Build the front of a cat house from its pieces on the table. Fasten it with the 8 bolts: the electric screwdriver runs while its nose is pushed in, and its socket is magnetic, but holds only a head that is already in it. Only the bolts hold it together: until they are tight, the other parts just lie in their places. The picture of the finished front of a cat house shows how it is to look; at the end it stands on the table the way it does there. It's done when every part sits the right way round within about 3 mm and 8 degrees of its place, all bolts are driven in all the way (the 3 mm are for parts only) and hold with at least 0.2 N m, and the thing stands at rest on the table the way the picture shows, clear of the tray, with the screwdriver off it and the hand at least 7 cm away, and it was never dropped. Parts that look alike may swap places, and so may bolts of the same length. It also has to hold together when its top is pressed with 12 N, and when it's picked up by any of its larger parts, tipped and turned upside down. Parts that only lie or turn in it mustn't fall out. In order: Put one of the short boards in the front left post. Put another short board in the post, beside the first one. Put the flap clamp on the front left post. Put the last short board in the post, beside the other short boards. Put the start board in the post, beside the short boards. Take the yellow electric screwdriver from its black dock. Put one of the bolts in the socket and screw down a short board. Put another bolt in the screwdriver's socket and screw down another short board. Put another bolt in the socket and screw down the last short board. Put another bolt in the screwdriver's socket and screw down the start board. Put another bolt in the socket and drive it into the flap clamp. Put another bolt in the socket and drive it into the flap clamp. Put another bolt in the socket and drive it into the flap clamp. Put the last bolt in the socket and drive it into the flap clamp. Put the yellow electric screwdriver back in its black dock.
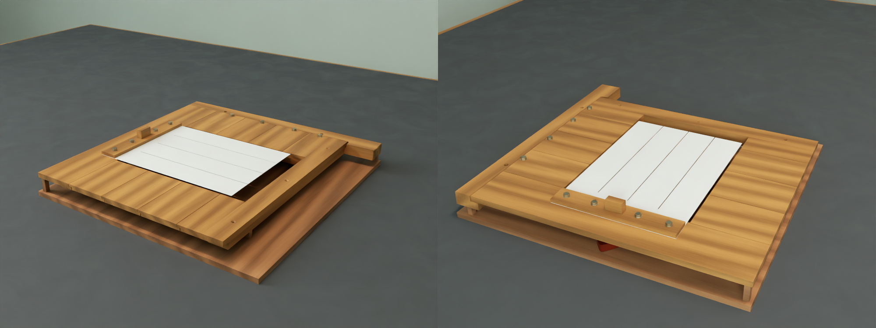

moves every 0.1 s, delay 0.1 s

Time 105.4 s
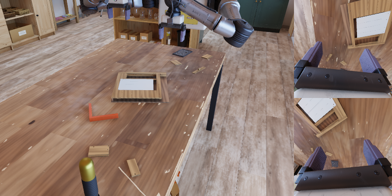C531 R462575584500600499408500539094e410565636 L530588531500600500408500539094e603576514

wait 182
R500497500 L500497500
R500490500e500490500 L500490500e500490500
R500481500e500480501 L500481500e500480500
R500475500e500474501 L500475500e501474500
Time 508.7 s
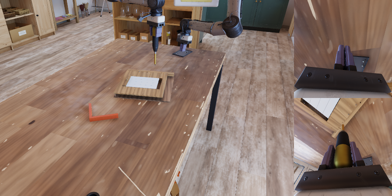C531 R512599586499600499436501577036e450547639 L563647657490599488425500566002e627592606

hold
hold
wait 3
R500501500
R500506500
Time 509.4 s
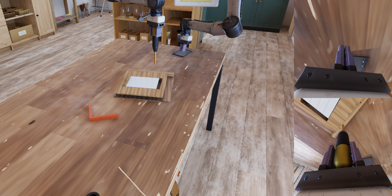C531 R512599586499600499436501576036e450548638 L563647656490599488425500566002e627592605

R501511500
R501513500
R500512499
R500506500
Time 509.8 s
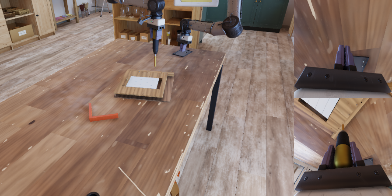C531 R513605586499600499436501577036e450550638 L563647656490599488425500566002e627592605

hold
hold
hold
hold
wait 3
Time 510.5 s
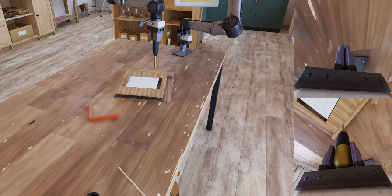C531 R513606586499600499436501577036e450550638 L563647656490599488425500566002e627592605

R500499499
hold
hold
hold
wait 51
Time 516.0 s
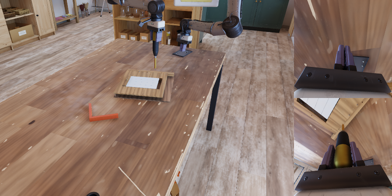C531 R513606586499600499436501577036e450551638 L563647656490599488425500566002e627592605

hold
hold
hold
hold
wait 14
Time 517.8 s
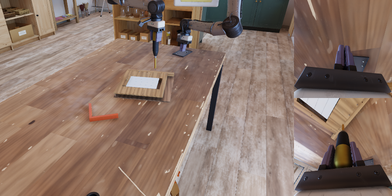C531 R513606586499600499436501577036e450551638 L563647656490599488425500566002e627592605

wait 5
R499501500
R500504499
R500506499
R501506499
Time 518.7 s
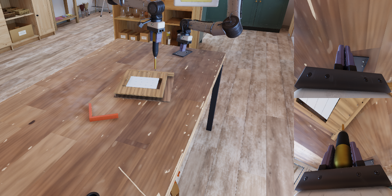C531 R513608586499600499436501576036e451551638 L563647656490599488425500566002e627592605

R501505500
R500503501
R500502501
R502501502
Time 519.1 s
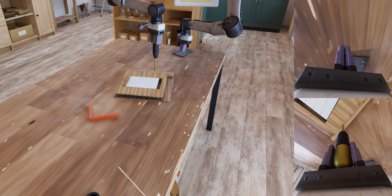C531 R513610586499600499436501577036e451552638 L563647656490599488425500566002e627592605

R500500501
R495499499
R496499497
R502499495
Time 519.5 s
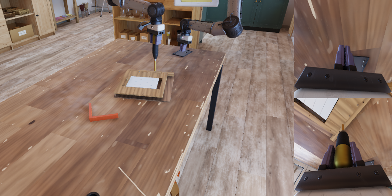C531 R512610586499600499436501577036e450553639 L563647656490599488425500566002e627592605

R505499498
R504499504
R499499505
R494499501
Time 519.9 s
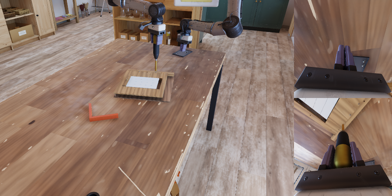C531 R513610587499600498436501576036e451553638 L563647656490599488425500566002e627592605

R497499496
R503499495
R505500499
R502500504
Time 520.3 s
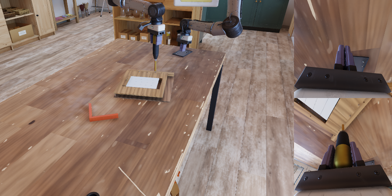C531 R514610586499600499436500577036e451553637 L563647656490599488425500566002e627592605

R498500504
R494500500
R497500497
R503500496
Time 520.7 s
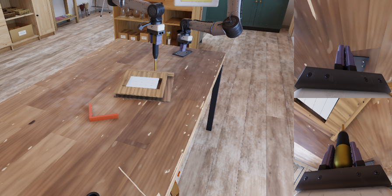C531 R513610586500600499436501577036e451553639 L563647656490599488425500566002e627592605

R504500498
R501501500
R498500502
hold
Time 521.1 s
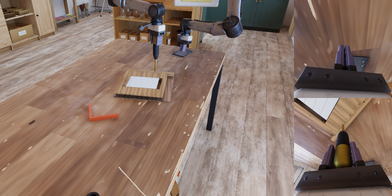C531 R513611586499600499436500576036e451553638 L563647656490599488425500566002e627592605

hold
hold
hold
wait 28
L500500497502498499500
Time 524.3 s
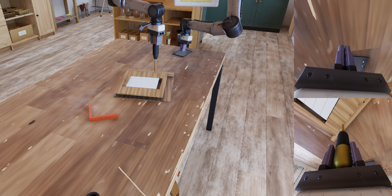C531 R513611586499600499436501577036e451553638 L563647656490599488425500566002e627592605

L500499491505494496500
R500501499 L501499482511487492500
R500503499 L502499473517480489500
R500504499 L502498467522475488500
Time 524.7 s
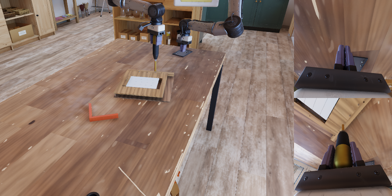C531 R513612586500600499436501577036e451554638 L563647651499600500416499555002e633591604

R500504500 L501496465525473489500
R499505500 L500495465527472491500
R499506500 L499496466528472494500
R500505500 L499496466529471498500
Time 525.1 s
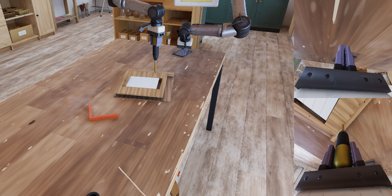C531 R513613586500600499436501577036e451554638 L563645635506591540401499516002e643593605

L497495463529471501500
R500504500499500501500 L496496461529472504500
R500504500 L494497461528472507500
L494497461527472510500
